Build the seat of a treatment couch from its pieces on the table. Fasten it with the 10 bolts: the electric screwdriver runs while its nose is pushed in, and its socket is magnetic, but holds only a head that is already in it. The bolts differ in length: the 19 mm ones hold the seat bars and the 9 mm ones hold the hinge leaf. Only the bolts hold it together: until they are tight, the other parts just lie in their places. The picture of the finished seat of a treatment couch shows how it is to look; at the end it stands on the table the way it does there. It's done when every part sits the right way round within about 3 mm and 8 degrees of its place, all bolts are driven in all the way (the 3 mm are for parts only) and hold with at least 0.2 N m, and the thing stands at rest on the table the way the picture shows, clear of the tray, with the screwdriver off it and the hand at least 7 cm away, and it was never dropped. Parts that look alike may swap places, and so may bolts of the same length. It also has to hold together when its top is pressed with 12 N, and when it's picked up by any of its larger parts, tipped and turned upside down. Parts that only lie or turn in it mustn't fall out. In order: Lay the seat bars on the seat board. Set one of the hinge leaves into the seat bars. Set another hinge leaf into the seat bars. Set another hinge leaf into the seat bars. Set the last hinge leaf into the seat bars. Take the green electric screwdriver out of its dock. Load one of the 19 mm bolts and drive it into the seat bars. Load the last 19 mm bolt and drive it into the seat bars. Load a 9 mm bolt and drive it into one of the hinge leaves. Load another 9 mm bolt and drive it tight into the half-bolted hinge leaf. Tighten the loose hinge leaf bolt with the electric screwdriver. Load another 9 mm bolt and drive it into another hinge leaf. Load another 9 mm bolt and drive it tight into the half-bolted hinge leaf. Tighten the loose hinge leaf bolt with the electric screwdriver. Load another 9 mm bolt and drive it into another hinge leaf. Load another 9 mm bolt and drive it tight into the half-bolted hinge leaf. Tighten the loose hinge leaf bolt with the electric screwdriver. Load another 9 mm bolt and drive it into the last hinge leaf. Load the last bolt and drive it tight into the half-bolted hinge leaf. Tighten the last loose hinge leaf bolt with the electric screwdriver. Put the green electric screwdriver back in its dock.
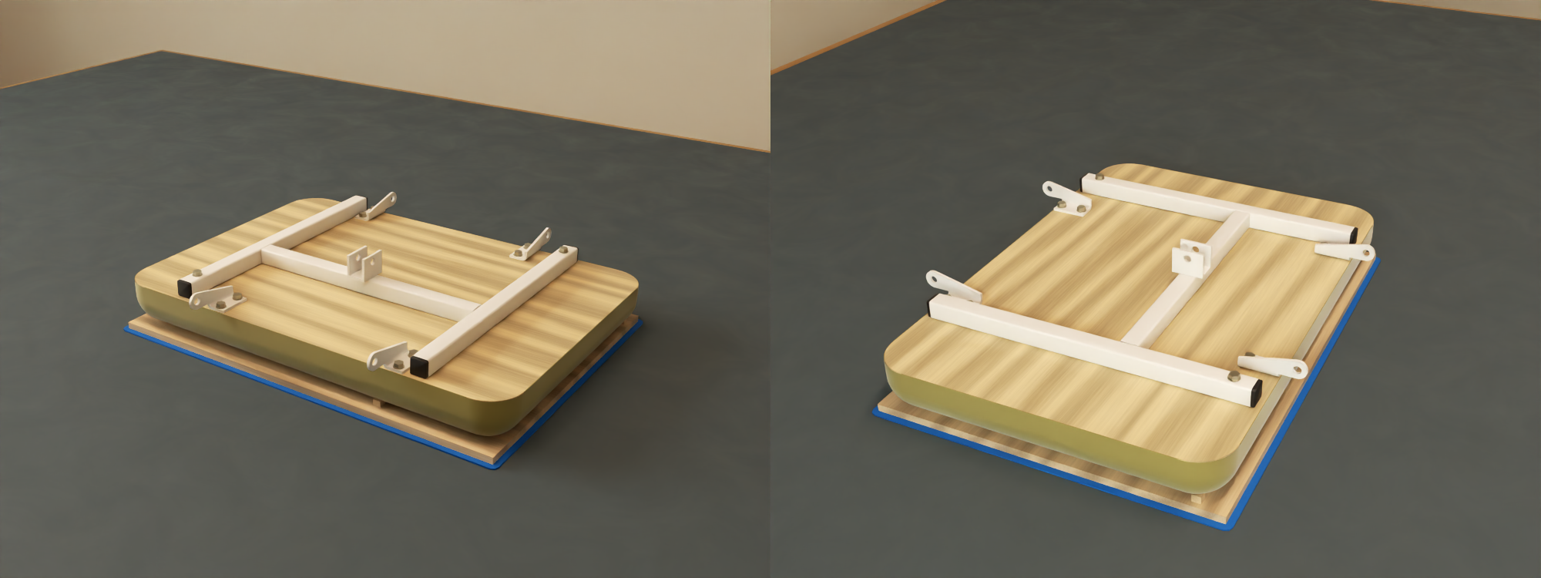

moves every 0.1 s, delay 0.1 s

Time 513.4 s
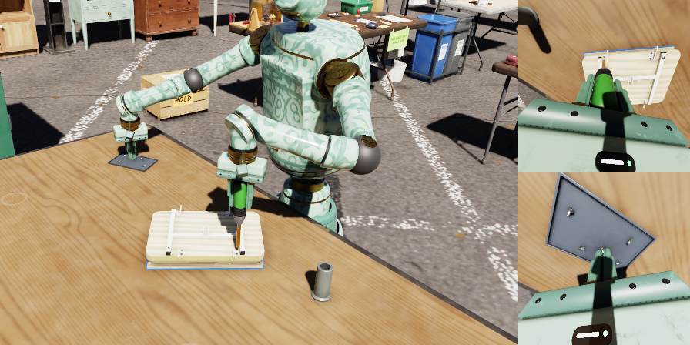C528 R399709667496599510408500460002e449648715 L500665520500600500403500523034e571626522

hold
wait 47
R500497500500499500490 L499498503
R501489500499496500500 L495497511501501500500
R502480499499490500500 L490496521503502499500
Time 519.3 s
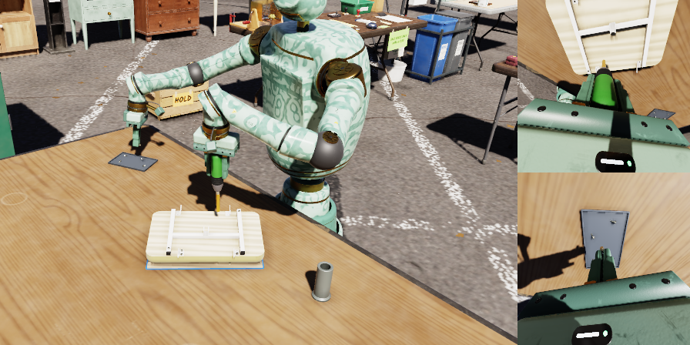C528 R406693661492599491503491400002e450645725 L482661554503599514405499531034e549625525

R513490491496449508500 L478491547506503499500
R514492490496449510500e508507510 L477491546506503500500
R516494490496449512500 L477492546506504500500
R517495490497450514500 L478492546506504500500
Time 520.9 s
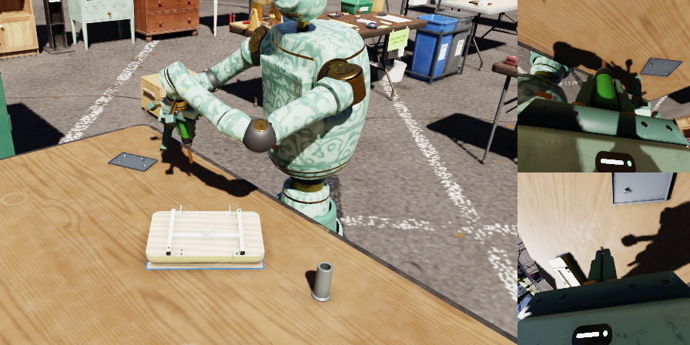C528 R433687643486583445507556583002e464655740 L456658609508593536410491542034e510630554

R519498489499458532500e509503507
R519498489500459533500
R519499488500461535500
R521499486499462536500
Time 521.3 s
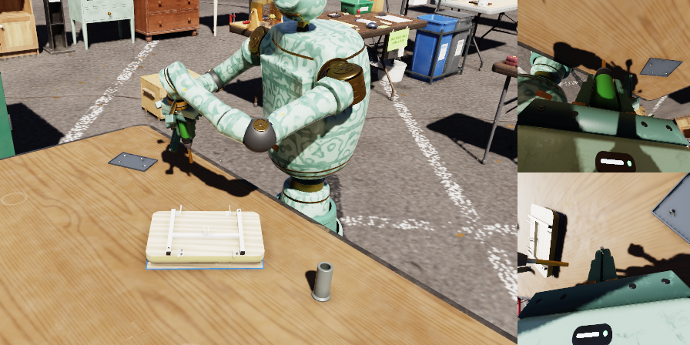C528 R441687639485575436436542564002e468656743 L456658609508593536410491542034e510630554

R525503481500465535500
R527506476500470531500
R524509473500482519500e508520481
R519509474500493508500
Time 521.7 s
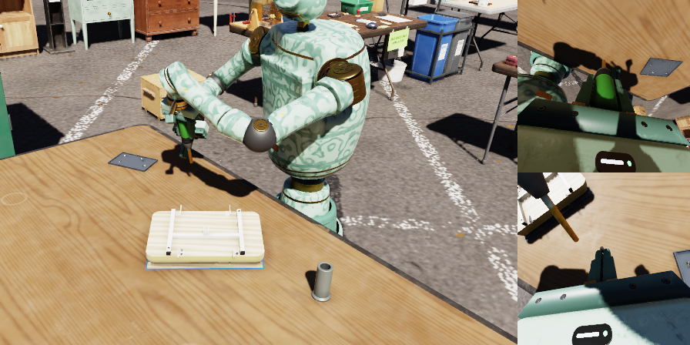C528 R451689630484567428403503525002e470659742 L456658609508593536410491542034e510630554

R513508480
R509506486
R505503494
hold
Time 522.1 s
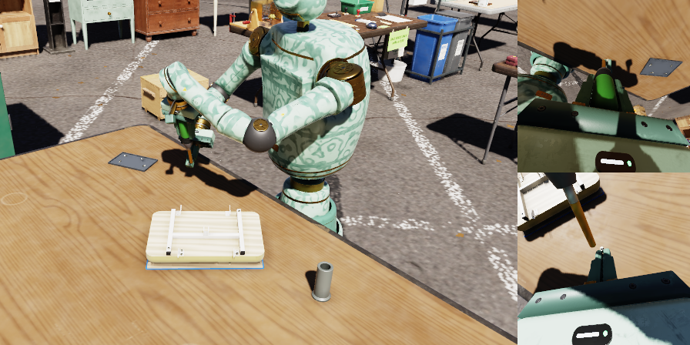C528 R456692622483567428403500523002e473666734 L456658609508593536410491542034e510630554

hold
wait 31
L500499500
L498499500500503501500
L497500501501505502500
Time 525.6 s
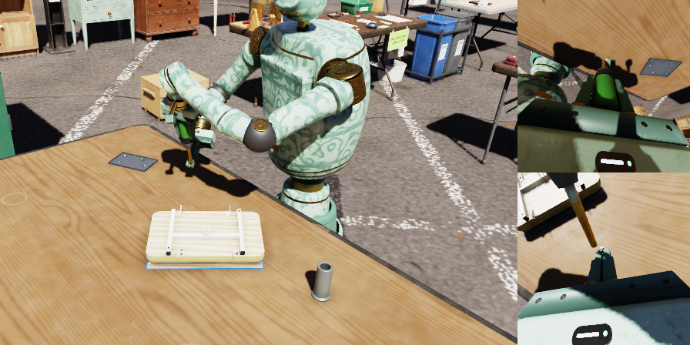C528 R456692622483567428403500523002e473666734 L456658609508593536410491542034e510630554

L496500502501506503500
L496501502501506503500
L497500501500505502500
R501499500 L499500501500503501500
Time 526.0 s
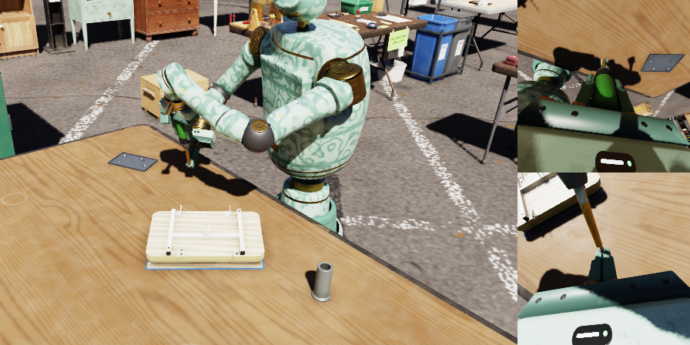C528 R456692622483567428403500523002e473666734 L454659609508593536414488550034e509631555

L500500501
L501501501
L501501501
L501501502
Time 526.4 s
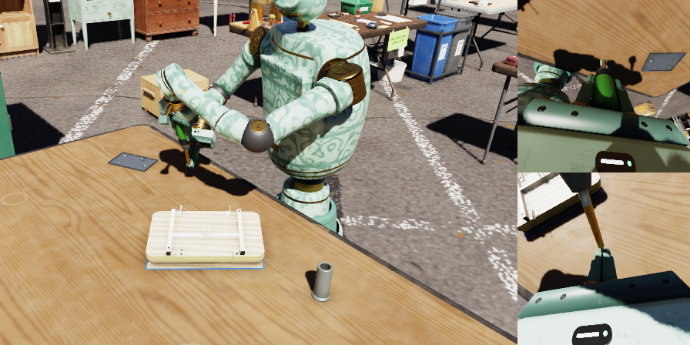C528 R457692622483567428403501523002e473666734 L454660609508593536415487552034e509631556

hold
hold
hold
L500499500
hold
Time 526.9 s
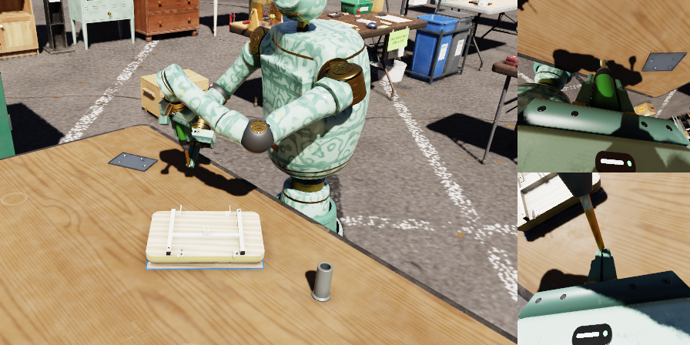C528 R457692622483567428403501523002e473666734 L454660610508593536415487552034e509632556

hold
L501499500
L501500500
L501500500500498500500
L501499501500496499500
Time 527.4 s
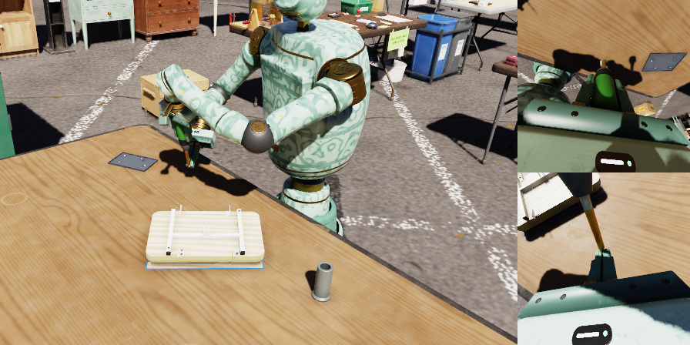C528 R456692622483567428403500523002e473666734 L454660610508593536415487551034e509632556

L500499501500496498500
L500500501500496498500
L501500501500495499500
L501499500500495499500
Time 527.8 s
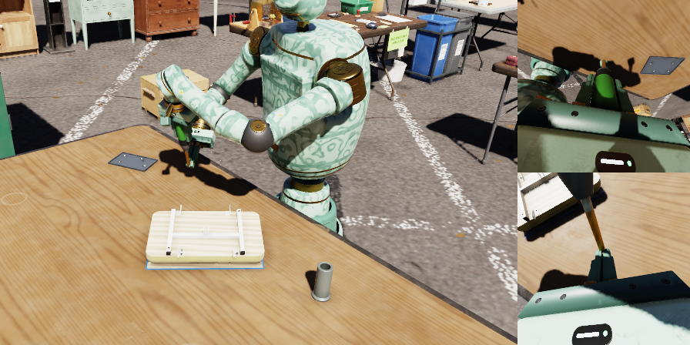C528 R456692622483567428403501523002e473666734 L454661610508593536412490546034e509631556

L501499500500496498500
L500499501500496498500
L500499501500495498500
L501499501500496499500
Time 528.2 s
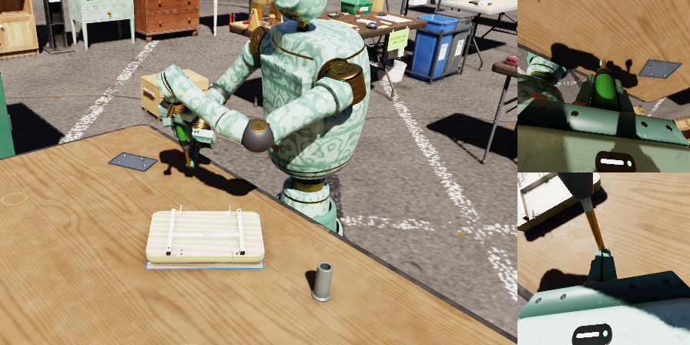C528 R456692622483567428403501523002e473666734 L454661610508593536409492540034e509631556

L501499500
L501499500500499500500
hold
hold
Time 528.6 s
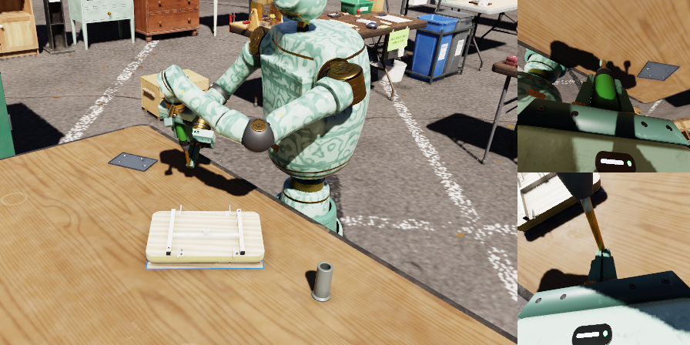C528 R457692622483567428403501523002e473666734 L454661610508593536408493538034e509631556

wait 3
R500500500500499500514
R500500500500499500512
hold
R501499500
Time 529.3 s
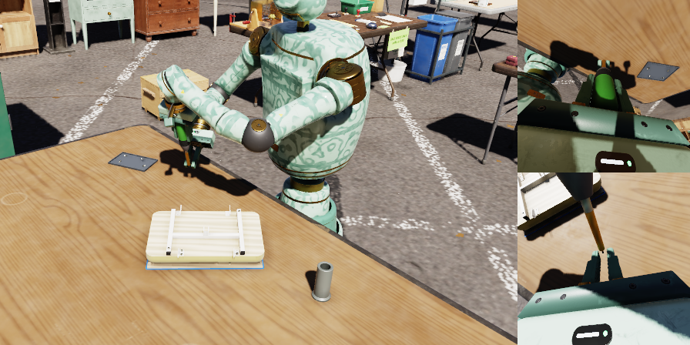C528 R456692622484567427402500522014e473666734 L454661610508593536407493537034e509631555

R501498502 L501497499
R502492508 L502492494
R501486516500502498500 L505488485499499500500
R493484525503510489500 L513491473497499500500e512495481
R482488529507519479500 L520497463495498500500
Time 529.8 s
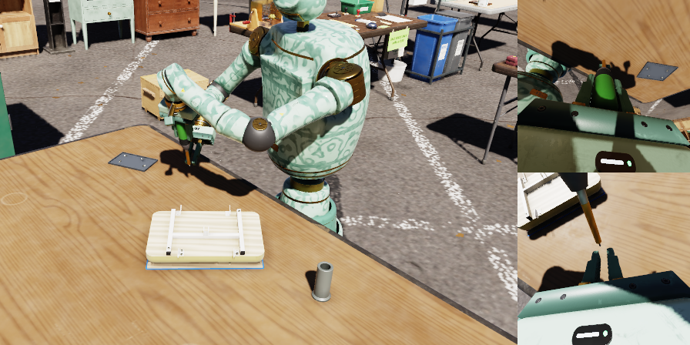C528 R457689625484567428403501523014e472664737 L455659607508593536407493537034e510629553

R469497525511528472500 L524501457494498500500
R460505521514535468500e478489484 L525502454494498500500
R457509519515539469500 L525502453494498500500
R458509519516542472500 L525501453494498500500
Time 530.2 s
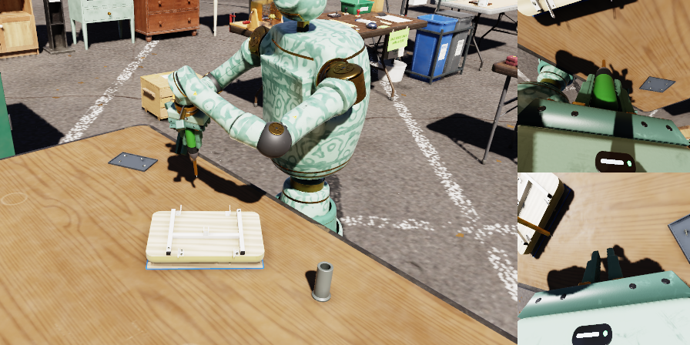C528 R445687636487582444424528558014e465658737 L464659590506596528406495535034e521628541

R459509519517544475500 L525501454494498500500
R460510518518545478500 L524501454494497501500e533498479
R462515518518546483500 L525501454494497501500
R466520516518545487500 L525500454494498500500
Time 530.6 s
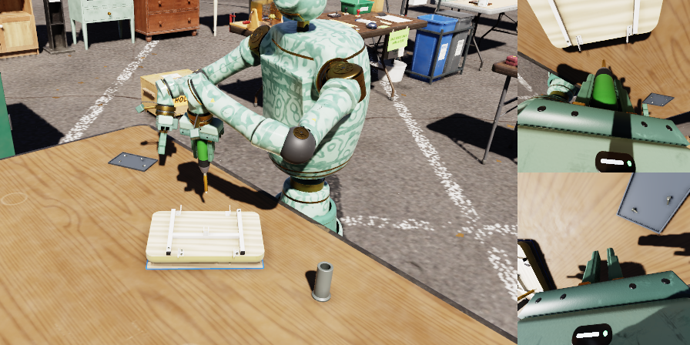C528 R427692644494596471485528595014e455652727 L474659571504598520405497531034e535626531

R473522514517540491500 L525500454494498500500
R480521511514532494500 L525500453494497501500
R489519507508519498500 L526501454494497501500
R496516503504508500500 L526500455493497501500e534499492
